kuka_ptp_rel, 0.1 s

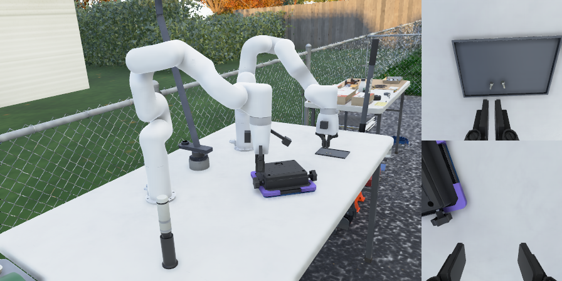R joints 24 -6 -4 131 -1 57 -11, 453 -195 183, -3 -2 -100, 52 -86 0, 68. L joints -33 9 19 137 3 36 73, 478 419 65, 0 -9 -100, 100 -1 0, 8. Camera 1039 -1213 677, -59 74 -32, 80 60 -7

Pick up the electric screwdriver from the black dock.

R: PTP_REL {A1 -1.54, A2 -1.65, A3 -1.46, A4 0.32, A5 -0.41, A6 1.15, A7 -1.07}
R: GRIP(65.1)
L: GRIP(8.8)
